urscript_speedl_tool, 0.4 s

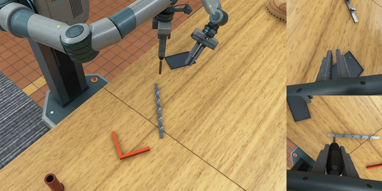R 82 754 820, 0 100 0, -4 0 -100, 28. L 241 959 956, -47 81 -34, -88 -42 21, 11. Base. Camera 1020, 0 79 61, 100 0 0

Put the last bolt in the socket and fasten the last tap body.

speedl(in_tool([0.000, 0.000, 0.000, 0.00, 0.00, 0.00]), a=5) # right
rq_move(216) # right
speedl(in_tool([-0.095, -0.010, -0.038, 0.48, -0.11, -1.06]), a=5) # left
rq_move(233) # left
set_base([0.000, 0.000, 0.000])
